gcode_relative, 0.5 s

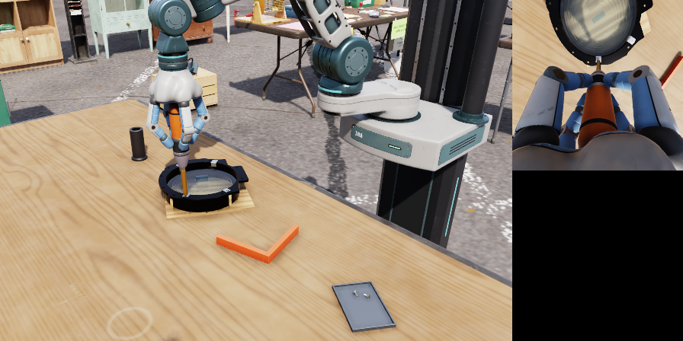R 632 -162 958, 0 0 -100, 22 98 0, 28, tips 0 -23 156, 25 0 156, 0 23 157, -22 0 157. Base. Camera 1129 654 1354, -59 -67 -45, -75 66 0

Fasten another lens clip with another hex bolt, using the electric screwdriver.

G91 G1 X0.3 Y0.0 Z-0.9 A0.0 B0.0 C0.0 S12.9
M100 (thumb) 0.0 -1.0 0.0
M100 (index) 0.0 0.0 1.0
M100 (middle) 0.0 0.0 1.0
